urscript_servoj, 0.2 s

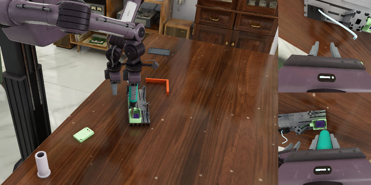R joints 97 8 -116 85 -66 9 -39, 481 -4 176, 0 0 -100, 44 -90 0, 36. L joints 85 30 -123 114 -62 -16 24, 328 127 80, -3 4 -100, 56 -83 -5, 38. Torso joints 802. Base. Camera 859 -998 873, -28 79 -54, 93 36 4
servoj([1.6942, 0.1369, -2.0186, 1.4770, -1.1464, 0.1573, -0.6822]) # right
rq_move(172) # right
servoj([1.4852, 0.5288, -2.1425, 1.9855, -1.0778, -0.2820, 0.4265]) # left
rq_move(166) # left
set_torso([0.802])
set_base([0.000, 0.000, 0.0000])

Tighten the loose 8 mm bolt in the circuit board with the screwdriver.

servoj([1.6866, 0.1299, -2.0253, 1.4669, -1.1424, 0.1516, -0.6844]) # right
rq_move(194) # right
servoj([1.4860, 0.5290, -2.1420, 1.9848, -1.0783, -0.2803, 0.4259]) # left
set_base([0.000, 0.000, 0.0001])
